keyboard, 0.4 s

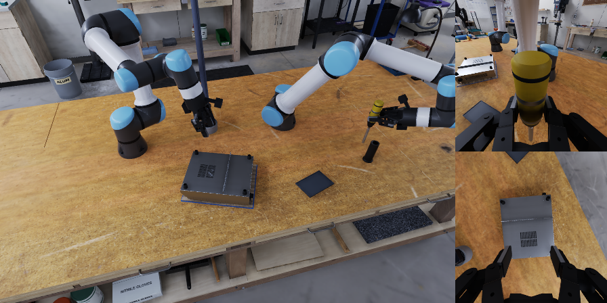R -90 664 836, 28 96 -5, -22 1 -98, 62. L 613 721 966, -82 32 48, 51 0 86, 35. Camera 999, -1 69 73, 100 2 0

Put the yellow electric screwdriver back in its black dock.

R> a85 f18 s23 i1 j3 L> d57 f7 w11 x35
